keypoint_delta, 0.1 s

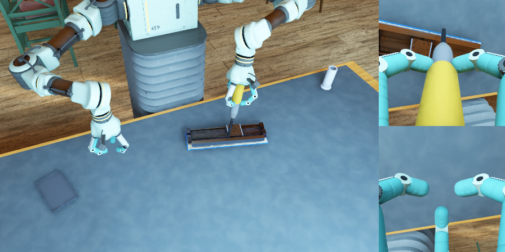R -258 849 686, 3 100 0, -91 3 42, 34, tips 0 -25 133, 22 13 132, -22 12 133. L 159 779 828, -10 96 -25, -62 -25 -74, 24, tips 0 21 132, 17 -10 132, -17 -10 131. Base. Camera 986, 0 73 68, 100 0 0

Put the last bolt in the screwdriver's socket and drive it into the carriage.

R499497501497502493490499504t500498500i503501500m497501500 L504501517534506510524493481t501486490i479513482m515507490 B500500500
